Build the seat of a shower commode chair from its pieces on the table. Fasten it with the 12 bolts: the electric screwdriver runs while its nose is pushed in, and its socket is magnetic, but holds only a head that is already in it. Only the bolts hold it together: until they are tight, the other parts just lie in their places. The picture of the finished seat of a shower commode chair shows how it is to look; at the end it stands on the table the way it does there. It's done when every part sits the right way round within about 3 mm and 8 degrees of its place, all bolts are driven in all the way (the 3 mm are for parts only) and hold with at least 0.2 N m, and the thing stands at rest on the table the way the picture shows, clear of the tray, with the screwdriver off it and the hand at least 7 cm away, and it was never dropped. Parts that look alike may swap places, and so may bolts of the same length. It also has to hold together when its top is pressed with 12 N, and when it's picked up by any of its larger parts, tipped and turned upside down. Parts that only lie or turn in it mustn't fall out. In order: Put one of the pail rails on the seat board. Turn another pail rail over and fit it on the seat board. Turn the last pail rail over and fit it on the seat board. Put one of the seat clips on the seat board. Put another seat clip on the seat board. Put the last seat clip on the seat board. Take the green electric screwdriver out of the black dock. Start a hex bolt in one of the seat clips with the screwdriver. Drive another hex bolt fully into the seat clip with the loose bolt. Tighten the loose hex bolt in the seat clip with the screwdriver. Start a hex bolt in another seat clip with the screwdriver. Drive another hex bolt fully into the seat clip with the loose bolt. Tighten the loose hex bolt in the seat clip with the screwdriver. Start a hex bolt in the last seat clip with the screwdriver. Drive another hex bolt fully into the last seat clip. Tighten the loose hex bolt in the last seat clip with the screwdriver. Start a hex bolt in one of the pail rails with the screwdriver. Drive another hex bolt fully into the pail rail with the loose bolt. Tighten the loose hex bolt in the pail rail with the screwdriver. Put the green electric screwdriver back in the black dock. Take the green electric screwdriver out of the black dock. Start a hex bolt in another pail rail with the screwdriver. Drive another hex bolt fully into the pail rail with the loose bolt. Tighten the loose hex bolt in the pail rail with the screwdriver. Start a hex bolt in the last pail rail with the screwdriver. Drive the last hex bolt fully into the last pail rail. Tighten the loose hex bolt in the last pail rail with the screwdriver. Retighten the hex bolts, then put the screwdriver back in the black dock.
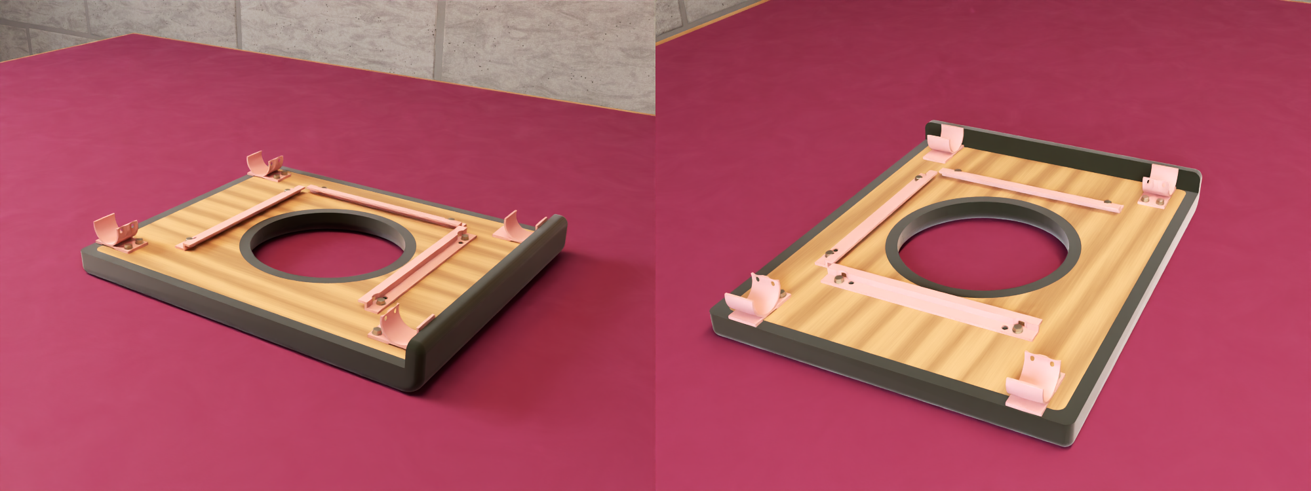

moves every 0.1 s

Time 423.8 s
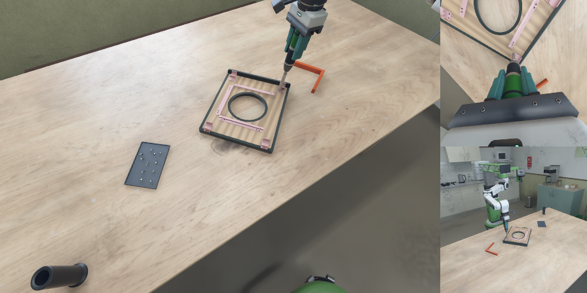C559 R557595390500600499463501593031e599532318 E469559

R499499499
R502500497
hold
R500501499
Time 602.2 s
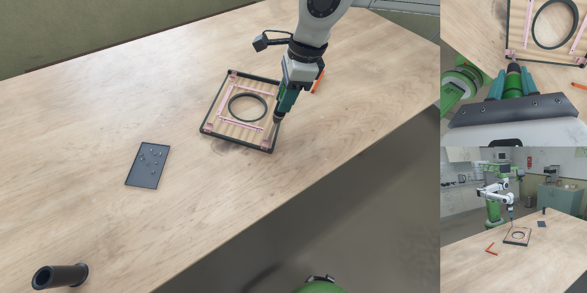C559 R541594337496600493507508599031e618528306 E469559

R500505500
R500504500
R500504500
hold
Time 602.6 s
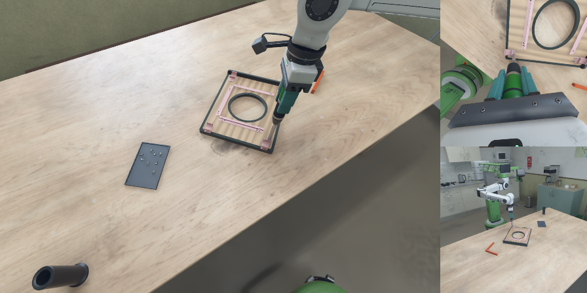C559 R541595337496600492507508599031e617529306 E469559

R500503500
hold
R500503500
hold
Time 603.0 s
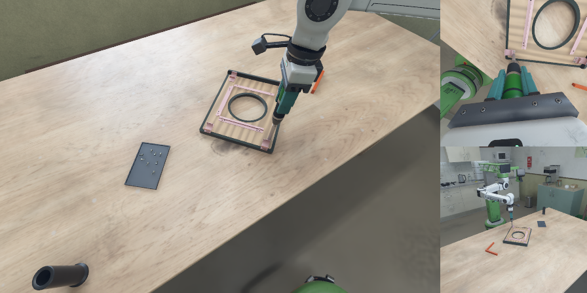C559 R541596337496600493507508599031e617529306 E469559

R500504500
hold
hold
hold
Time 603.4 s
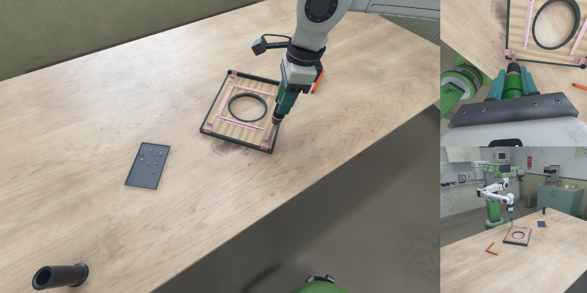C559 R541596337496600493507508599031e617529306 E469559

R500504500
hold
hold
hold
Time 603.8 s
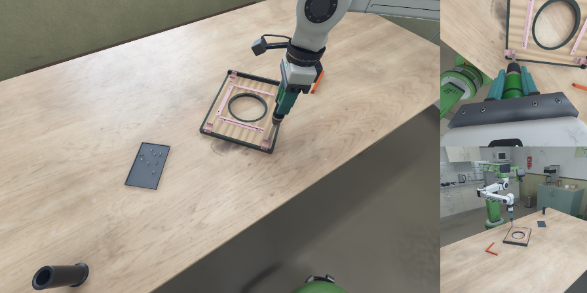C559 R541596337496600493507508599031e617529306 E469559

hold
hold
hold
hold
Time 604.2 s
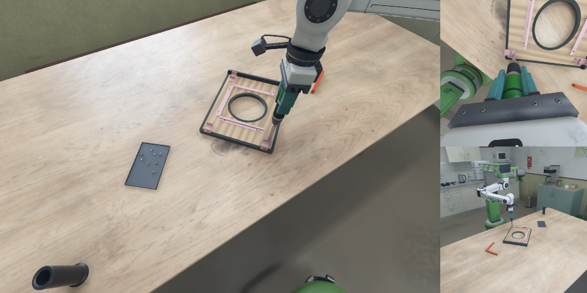C559 R541596337496600493507508599031e617529306 E469559

hold
hold
hold
hold
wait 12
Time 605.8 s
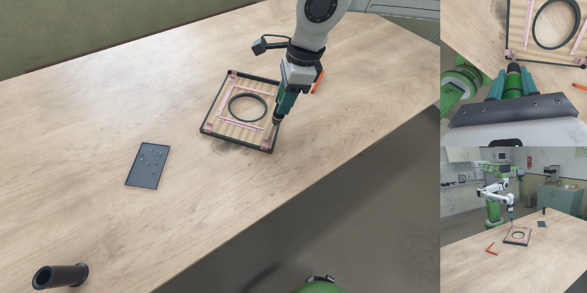C559 R541596337496600493507508599031e617529306 E469559

hold
hold
hold
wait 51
R500501500
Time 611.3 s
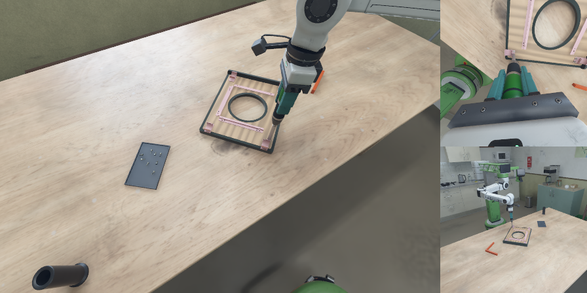C559 R541596337496600493507508599031e617529306 E469559

R499499501499500499500
R496500507496500497500
R493502513491500494500
R489505520486499491500
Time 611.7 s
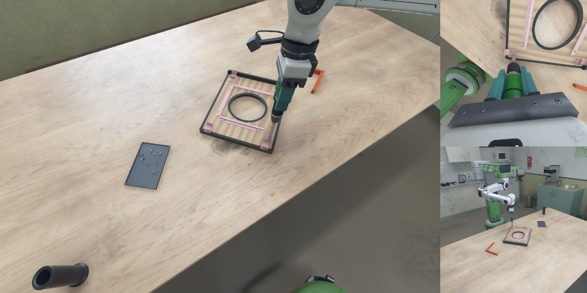C559 R539595340500599485508515599031e612528310 E469559

R486507524483499489500
R485509524482499488500
R487509521484499489500
R490506514489499493500
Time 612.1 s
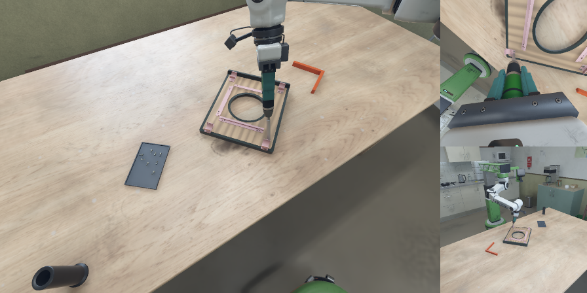C559 R533599349516590459511540591031e588531323 E469559

R494501508494500496500e475499508
R497493504e488489504
R499486502
R500486500
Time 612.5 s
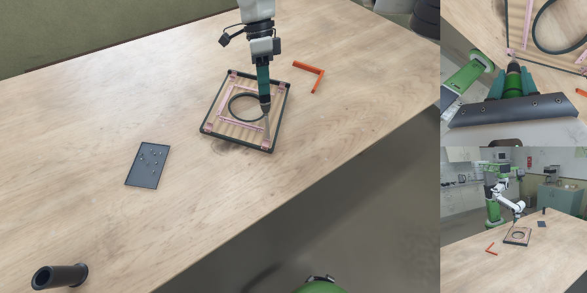C559 R531596352519587455512544589031e581528325 E469559

R500490499
R498484498499499500500
R494479497500497502500e498482500
R484481492501491505500e496478500
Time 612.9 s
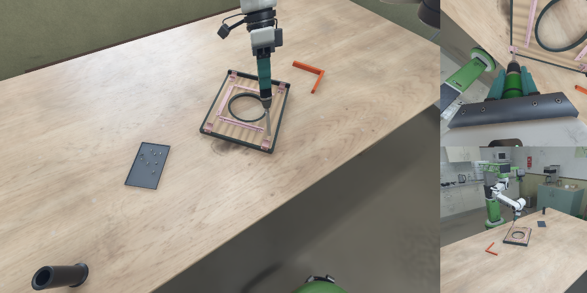C559 R530590351519587455510544589031e581524325 E469559

R472486487501485509500
R459491482502480512500
R451494480503476514500
R448494478503473515500
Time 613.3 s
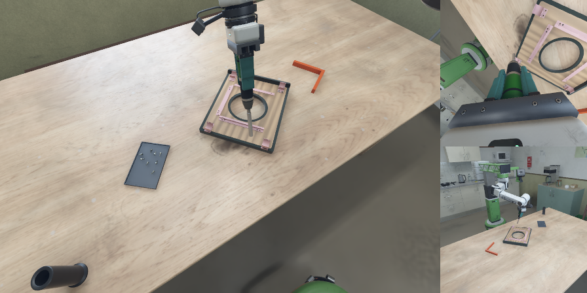C559 R514586344516592463477540589031e577520326 E469559

R448494477504472514500
R448494477505472513500
R447494476505472512500
R447495475505471511500
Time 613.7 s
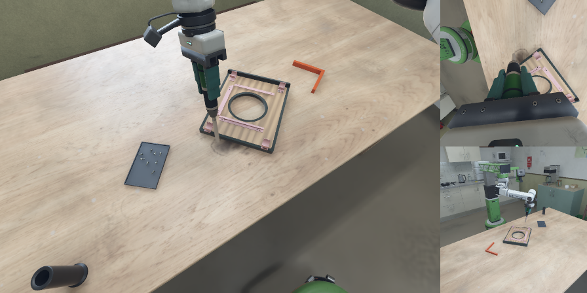C559 R492584334511596475436526573031e566520327 E469559

R448497474505471510500
R449496473506471509500
R450495473507471509500
R450495473507471508500
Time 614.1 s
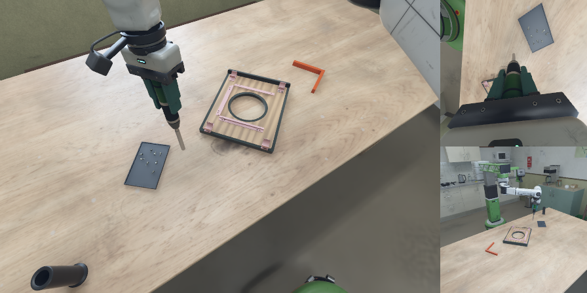C559 R470583323505599488409510540031e550520327 E469559

R452499475507473506500
R460505480506478504500
R471511486504483503500
R484519494502490502500
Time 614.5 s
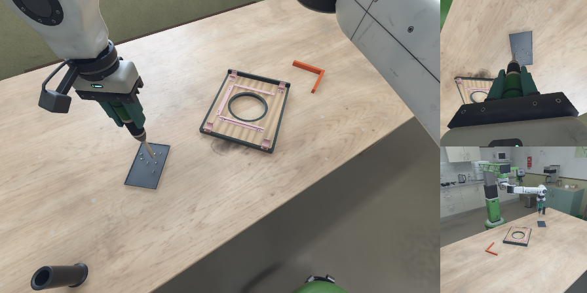C559 R453585315501600497400501508031e535520325 E469559

R494524499
R500520501
R500513499
R500505500501500500500
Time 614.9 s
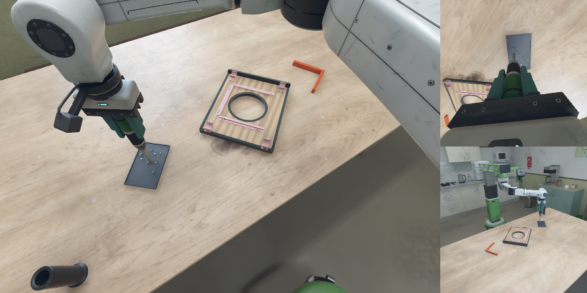C559 R451593314500600498400500505031e533525325 E469559

R500501500
hold
hold
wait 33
R501501497
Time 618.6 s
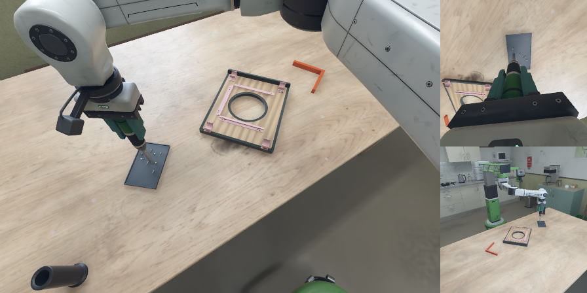C559 R451594314500600499400500504031e533525325 E469559

R501503494
R501505491
R500506489
R500506492
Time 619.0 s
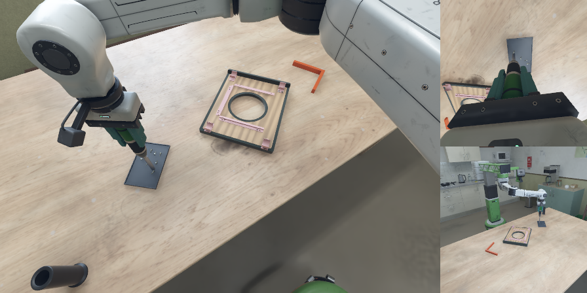C559 R451597310500600499400500504031e532526325 E469559

R500505496
R500503499
R499501499500501500500
R497500498500505500500
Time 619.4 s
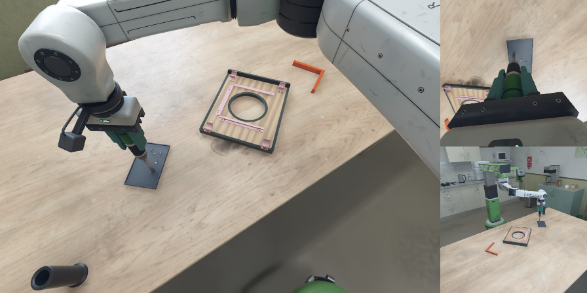C559 R451598310501600499400501506031e532527324 E469559

R494500497500509501500
R491500494500514501500
R488501492500518500500
R486500491500520500500
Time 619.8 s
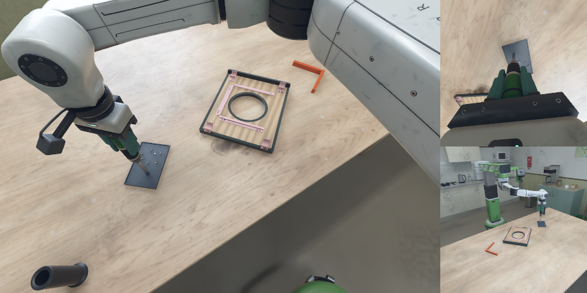C559 R447598307501600499404501528031e528527323 E469559

R486500492500521501500
R486500492500522501500
R486500492500521500500
R488500493500518500500
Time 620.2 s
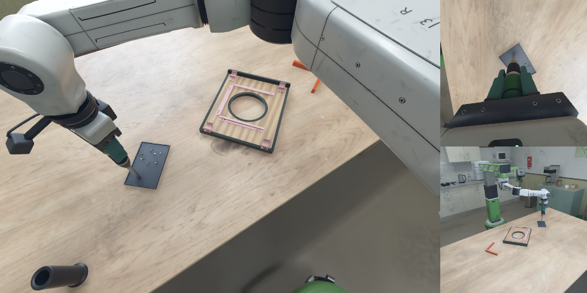C559 R441598304500600499417501556031e522527321 E469559

R491501494500514501500
R493501496500509501500
R494501497500504500500
R494500497
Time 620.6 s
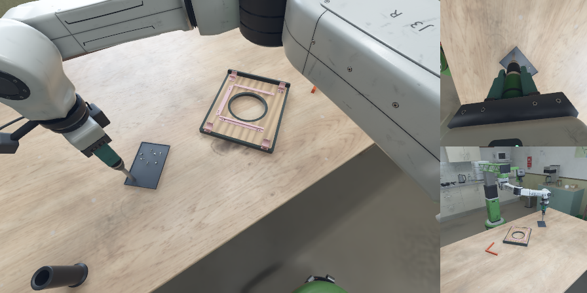C559 R438598302501600500424501565031e518527320 E469559

R493500497
R492500497
R493500497
R495500498500500501500
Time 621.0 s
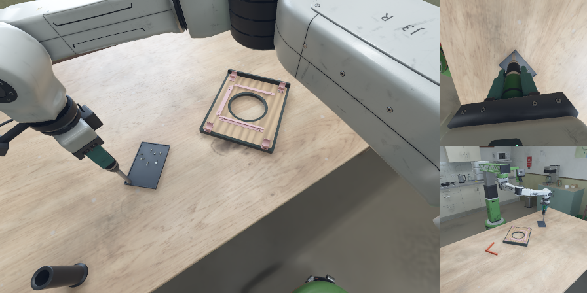C559 R435598301500600500424501565031e515527318 E469559

R497499499
R499496500
R501493501
R505489505
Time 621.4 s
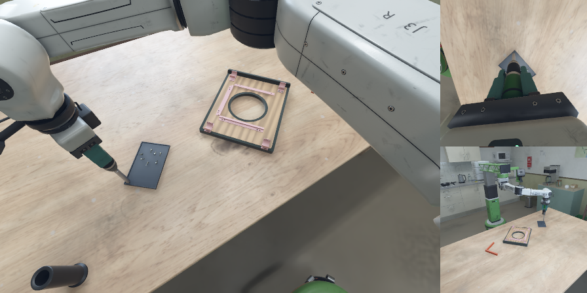C559 R435597301500600500424500565031e515527318 E469559

R507488508
R507491508
R505494506
R502496504
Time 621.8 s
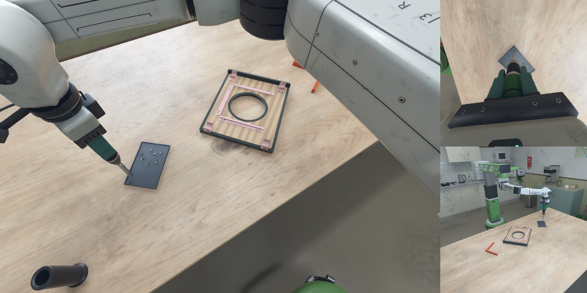C559 R438594305500600500424500565031e518525320 E469559

hold
hold
hold
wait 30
R505499500499500503500
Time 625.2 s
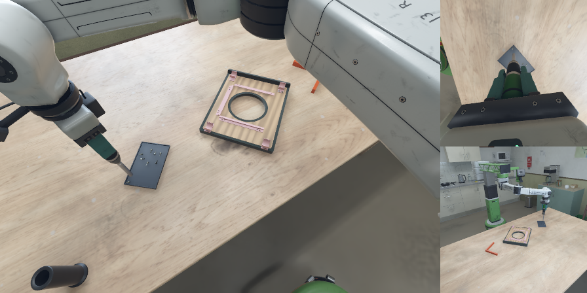C559 R437594305500600500424500565031e518525320 E469559

R510500500498501508500
R521504502497502516500
R532508502496502525500
R540515503494502531500
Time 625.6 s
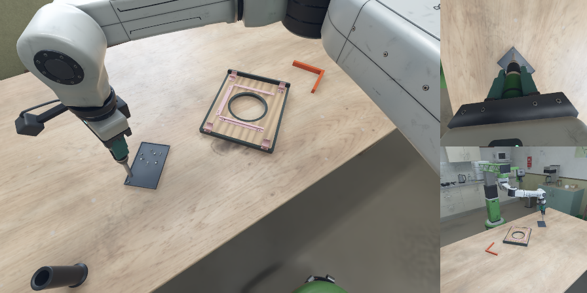C559 R446596306477597497427485567031e539529326 E469559

R542520503492502534500e609550501
R540526502491502535500
R538530501491502535500
R530529500493502531500
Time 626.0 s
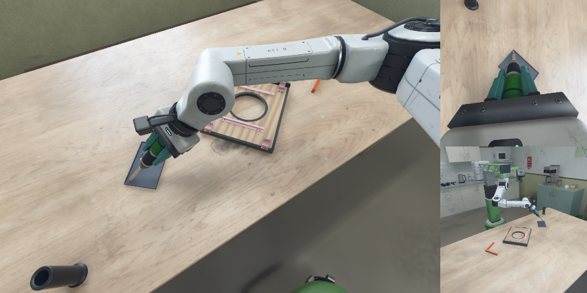C559 R462606307433573488444460572031e584556319 E469559

R521525500495502525500
R512518499497501516500
R505512499498501508500
R501507498
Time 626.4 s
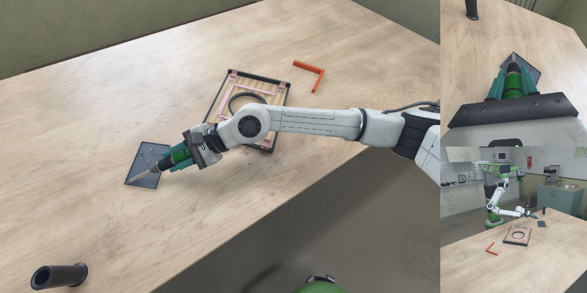C559 R468615307416552486457451576031e599578301 E469559

R500504499500500501500
R500502499
R499500499
R497500499
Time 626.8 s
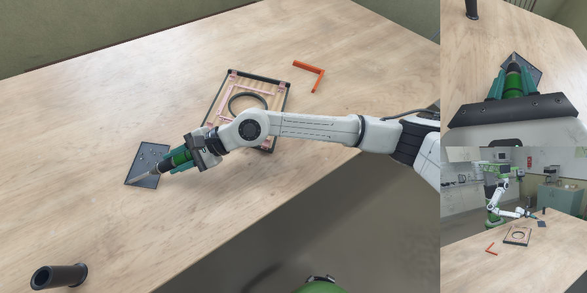C559 R468616306415551486458451576031e599580300 E469559

R496499499
R496500499
R496500498498501499500
R496500498493504498500
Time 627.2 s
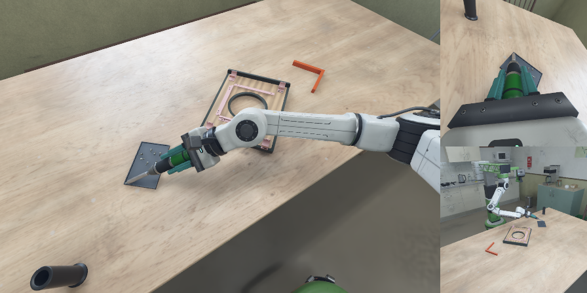C559 R467616306415551486458452577031e598579301 E469559

R497500499486508498500
R498500499479512497500
R498500498473516496500
R498500498469519495500
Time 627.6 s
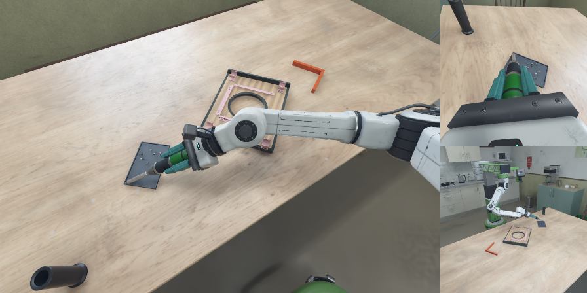C560 R465616304416552486471477593031e596578301 E469559

R498500498467520495500
R498500498467520495500
R498501499467519495500
R498501499467519495500
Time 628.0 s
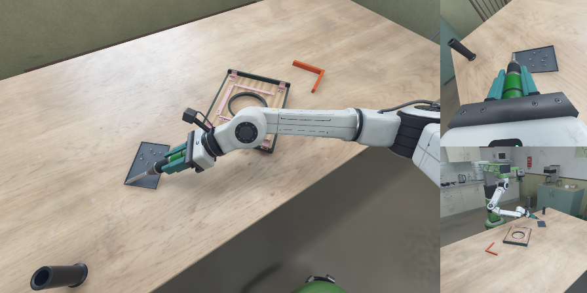C559 R466616306415552488500524597031e597577303 E469559

R498501498467519495500
R499501498467520494500
R499502498467520494500
R499502498467519494500
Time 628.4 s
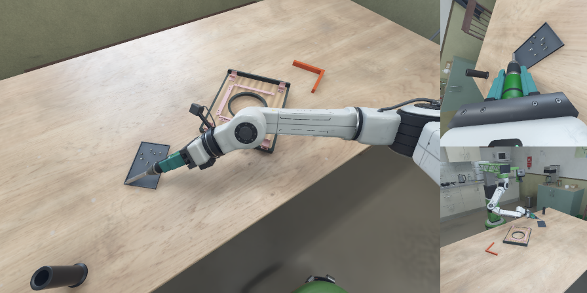C559 R466616306415551488529564571031e597576303 E469559

R499501499467519494500
R499501498466519493500
R499500498467519494500
R499500498468518494500
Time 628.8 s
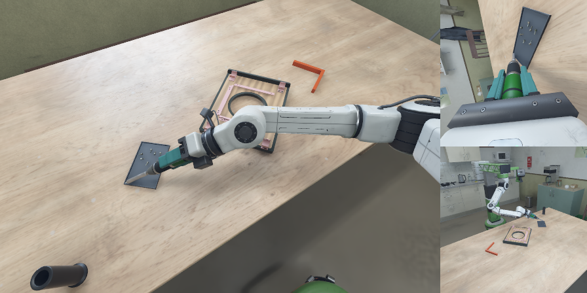C559 R466616306415552488548584524031e597575304 E469559

R498499498471516494500
R498499498477512496500
R498500498485508497500
R500498499492504498500
